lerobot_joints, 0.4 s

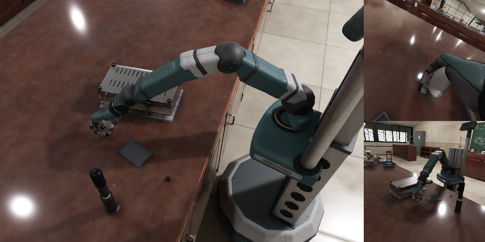R joints -34 47 74 17 29, 652 438 12, -5 32 -95, 98 20 2, 0, tips 18 39 106, 19 52 108, 6 44 66. Torso joints 428. Base. Camera 13 847 944, 34 -53 -78, -84 -53 -1
{"j1.pos": -34.2, "j2.pos": 47.1, "j3.pos": 74.2, "j4.pos": 17.0, "j5.pos": 28.7, "grip.pos": 0, "thumb_x.pos": 17.7, "thumb_y.pos": 38.7, "thumb_z.pos": 105.9, "index_x.pos": 19.1, "index_y.pos": 51.6, "index_z.pos": 107.5, "middle_x.pos": 6.3, "middle_y.pos": 44.4, "middle_z.pos": 66.2, "t1.pos": 427.9, "forward.pos": 0.0, "left.pos": 0.0, "turn_left.pos": 0.0}

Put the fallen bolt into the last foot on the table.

{"j1.pos": -33.9, "j2.pos": 46.6, "j3.pos": 78.7, "j4.pos": 9.8, "j5.pos": 41.0, "grip.pos": 0, "thumb_x.pos": 17.7, "thumb_y.pos": 40.2, "thumb_z.pos": 105.4, "index_x.pos": 19.2, "index_y.pos": 49.4, "index_z.pos": 106.2, "middle_x.pos": 6.3, "middle_y.pos": 44.2, "middle_z.pos": 66.8, "t1.pos": 427.9, "forward.pos": 0.1, "left.pos": 0.0, "turn_left.pos": 0.0}
